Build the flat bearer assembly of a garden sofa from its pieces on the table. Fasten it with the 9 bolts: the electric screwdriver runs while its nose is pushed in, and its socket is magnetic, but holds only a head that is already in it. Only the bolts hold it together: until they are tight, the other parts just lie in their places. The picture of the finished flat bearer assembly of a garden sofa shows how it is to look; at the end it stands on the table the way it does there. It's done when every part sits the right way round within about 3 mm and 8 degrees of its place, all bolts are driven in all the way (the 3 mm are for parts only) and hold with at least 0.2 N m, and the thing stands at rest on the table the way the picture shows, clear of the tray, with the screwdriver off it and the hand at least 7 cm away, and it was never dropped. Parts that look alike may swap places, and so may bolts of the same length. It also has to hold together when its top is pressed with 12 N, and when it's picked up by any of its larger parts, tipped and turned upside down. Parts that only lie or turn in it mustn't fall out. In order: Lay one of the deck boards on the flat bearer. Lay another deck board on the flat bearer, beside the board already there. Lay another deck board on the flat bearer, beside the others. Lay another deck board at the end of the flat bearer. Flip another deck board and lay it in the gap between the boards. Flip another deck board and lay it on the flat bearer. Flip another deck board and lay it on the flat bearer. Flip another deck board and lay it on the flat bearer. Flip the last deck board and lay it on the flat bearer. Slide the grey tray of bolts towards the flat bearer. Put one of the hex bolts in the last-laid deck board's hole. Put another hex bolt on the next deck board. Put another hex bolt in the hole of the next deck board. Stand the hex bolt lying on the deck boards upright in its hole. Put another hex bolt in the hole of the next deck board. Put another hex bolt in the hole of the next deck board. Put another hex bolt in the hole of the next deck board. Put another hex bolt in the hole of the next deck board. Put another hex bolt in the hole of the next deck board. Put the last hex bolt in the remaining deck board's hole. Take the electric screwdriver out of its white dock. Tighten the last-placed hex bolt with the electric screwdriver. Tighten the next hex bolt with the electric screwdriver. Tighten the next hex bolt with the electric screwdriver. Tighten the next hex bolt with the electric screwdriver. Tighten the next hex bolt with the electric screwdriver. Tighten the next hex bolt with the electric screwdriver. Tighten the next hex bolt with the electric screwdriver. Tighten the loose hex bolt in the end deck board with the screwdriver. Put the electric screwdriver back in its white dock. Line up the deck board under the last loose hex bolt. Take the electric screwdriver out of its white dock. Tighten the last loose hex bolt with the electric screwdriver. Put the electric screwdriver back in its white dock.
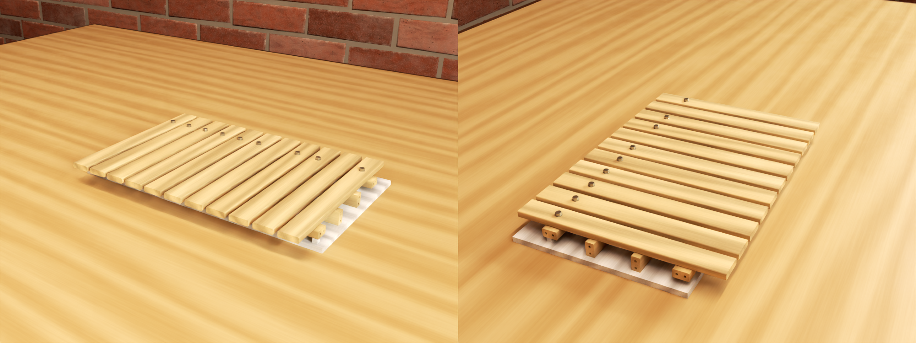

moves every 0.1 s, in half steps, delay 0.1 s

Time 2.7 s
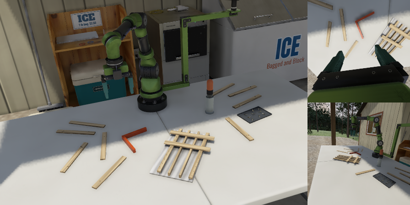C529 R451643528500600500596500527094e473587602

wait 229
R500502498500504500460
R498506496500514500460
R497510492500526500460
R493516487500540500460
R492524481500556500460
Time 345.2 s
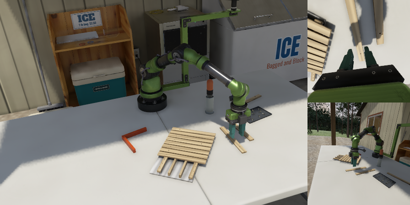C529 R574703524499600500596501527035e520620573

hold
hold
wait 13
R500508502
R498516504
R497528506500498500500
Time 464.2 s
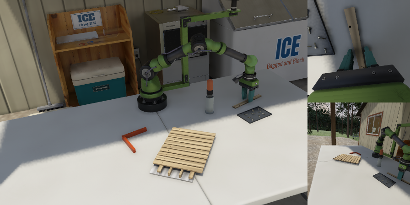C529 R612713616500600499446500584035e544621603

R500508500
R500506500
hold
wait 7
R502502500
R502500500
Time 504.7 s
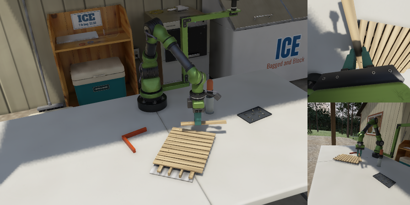C529 R531695538500600501494501400022e489594587

R450500415498514500500e480524460
R450500415500514500500
R448502414500514500500
R448506412498514500500
R448508412498514500500
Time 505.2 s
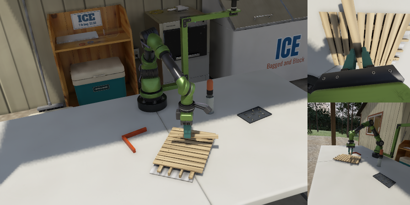C529 R518695516500600501481501402022e486600578

R448510414500512500500
R448514416500512500500
R448516418498514500500
R454518421498512502500
R459522428500510502500
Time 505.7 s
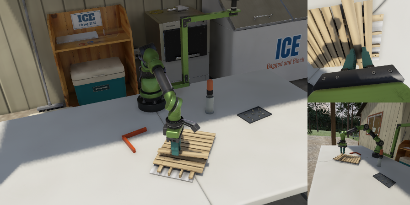C529 R503699491499600500468500405022e483617562

R469524445500508500500
R478522460498506500500
R488516477498504500500
R495510491
R498504498
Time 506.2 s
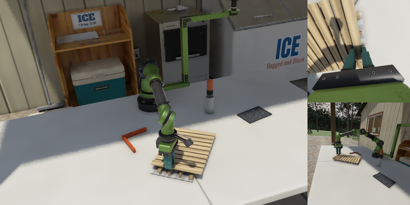C529 R498704482500600501463500407022e483628556

R500502498
hold
hold
hold
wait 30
R500502502
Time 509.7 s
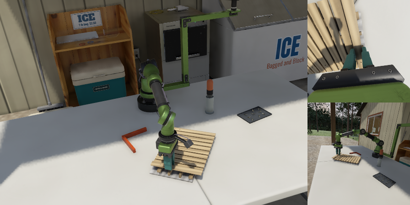C529 R498704481500600500463500407022e483628555

R498506502
R496508500
R498512500
R498510500
R498506500
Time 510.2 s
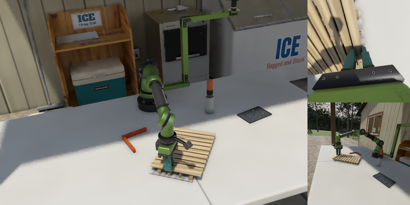C529 R497707482500600500463500407022e483629555

hold
hold
R500500500
hold
hold
hold
hold
R500500500500500500513
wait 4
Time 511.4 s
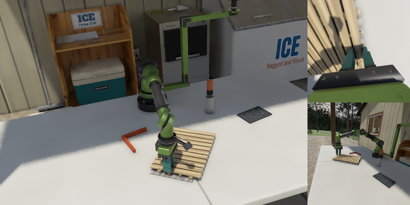C529 R497707482500600500463500407035e483629555

R500492500
R500480500
R500472500
R500472500
R500482500
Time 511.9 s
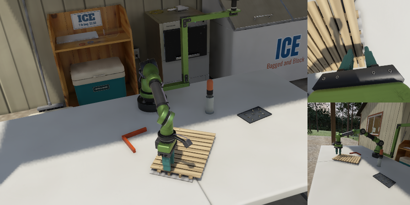C529 R497703482500600500463500407035e483627556

R500492500
hold
hold
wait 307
R504500502500496500491
R514498505500486498500
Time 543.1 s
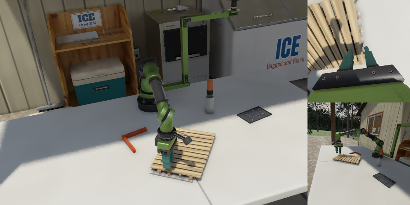C529 R497701482500600500463500407035e483627556

R531494509500472496500e498492504
R547492513498458496500
R562490520498442496500
R576490528501430494500
R583490532503426492500
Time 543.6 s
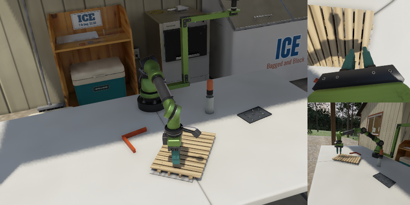C529 R507699485503600500495500400026e484624558

R583490532503424492500
R581490536503422494500
R576490540505422494500
R576490544505424494500
R574490548507424495500e524506500
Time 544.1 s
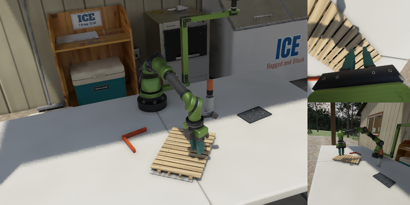C529 R531696496506600508569501427026e493623559

R569490549507422495500
R567492549506422497500
R567492549506424499500
R565492551508424499500
R561492552508422499500
